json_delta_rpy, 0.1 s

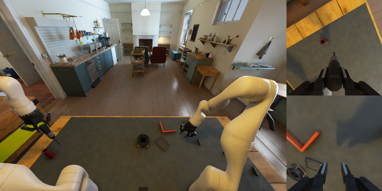R 406 -345 101, -8 33 -94, -57 -79 -23, 34. L 305 637 329, 0 0 -100, 88 -48 0, 32. Camera -72 0 843, 82 0 -58, 0 -100 0

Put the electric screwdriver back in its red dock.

{"right": {"position": {"x": -2.0, "y": -15.0, "z": -1.7}, "rotation": {"roll": -2.4, "pitch": 1.2, "yaw": -6.6}}, "left": {"position": {"x": -8.0, "y": 21.8, "z": 1.6}, "rotation": {"roll": -0.2, "pitch": 0.0, "yaw": 0.8}, "grip": 0.00}}
